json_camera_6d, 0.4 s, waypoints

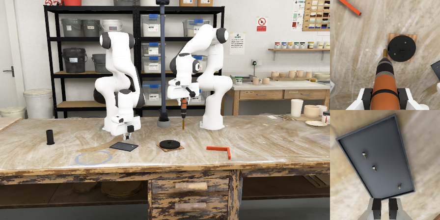R -230 164 1651, -1 97 25, 70 -17 69, 10. L 110 -42 1625, 1 97 24, -89 11 -45, 32. Camera 618, 0 -97 -24
{"right": {"position": [-0.230, 0.164, 1.651], "rotation": [-0.713, -0.181, 0.677, 0.701, -0.173, 0.692], "gripper": 0.010}, "left": {"position": [0.110, -0.042, 1.625], "rotation": [0.464, 0.206, -0.862, -0.886, 0.114, -0.450], "gripper": 0.032}}

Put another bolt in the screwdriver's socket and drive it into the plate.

{"right": {"position": [-0.249, 0.175, 1.654], "rotation": [-0.899, -0.101, 0.426, 0.438, -0.221, 0.872], "gripper": 0.010}, "left": {"position": [0.110, -0.043, 1.625], "rotation": [0.464, 0.206, -0.862, -0.886, 0.113, -0.450], "gripper": 0.000}}
